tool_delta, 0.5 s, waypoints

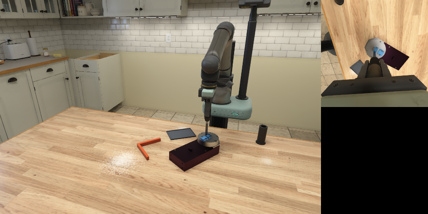R 214 407 905, 1 100 -1, -34 0 -94, 30. Base. Camera 608, -1 38 92, 100 2 0

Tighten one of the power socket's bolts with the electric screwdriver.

R488511483501498500470 B500500500
